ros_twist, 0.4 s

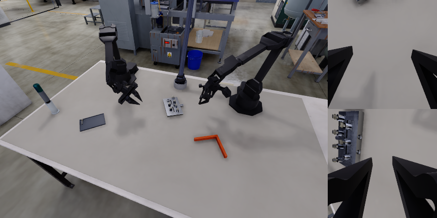R 355 -162 94, -20 64 -74, 57 -54 -62, 22. L 238 192 113, 1 -32 -95, -100 0 -1, 66. Camera 967 231 738, -66 -25 -71, -34 94 -2

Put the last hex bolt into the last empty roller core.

right_twist: {linear: {x: 0.039, y: -0.068, z: -0.002}, angular: {x: -0.16, y: 0.29, z: -0.60}}
right_gripper: {position: 0.022}
left_twist: {linear: {x: 0.000, y: 0.000, z: 0.000}, angular: {x: 0.00, y: 0.00, z: 0.00}}
left_gripper: {position: 0.066}
